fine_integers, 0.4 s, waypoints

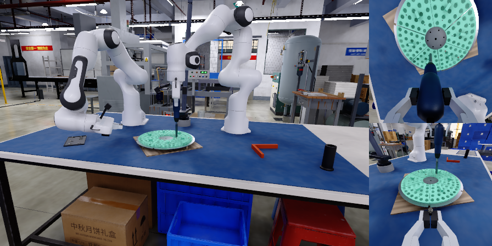R 493 -209 104, -46 87 -17, 88 47 0, 2. L 392 52 218, 0 1 -100, -97 -25 0, 36. Camera 1406 326 380, -95 -21 -24, -22 97 1
49294,-20909,10385,-9325,-15502,-7879,166,39184,5229,21843,-24795,19169,49,3614

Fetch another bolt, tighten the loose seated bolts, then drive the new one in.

49292,-20911,10390,-9326,-15501,-7879,0,39097,5158,21613,-24789,19169,49,2662
